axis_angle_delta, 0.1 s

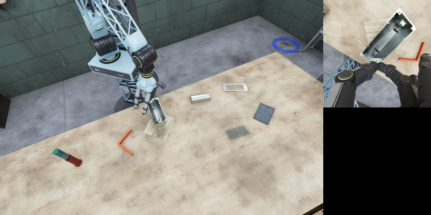R 302 435 272, 0 -6 -100, 98 -19 2, 0, tips 0 -10 176, 30 105 172, 0 9 178, -30 95 176. Base. Camera 772 768 970, -49 -29 -82, -37 92 -10

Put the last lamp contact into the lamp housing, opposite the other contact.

position: -0.6 -0.4 0.0; rotation: 0.07 -0.03 -1.00 13.5; thumb: 0.0 2.4 -1.3; index: 0.0 0.3 -0.2; middle: 0.0 -3.6 -2.2; ring: 0.0 0.0 0.0
base: 0.0 0.0 0.0
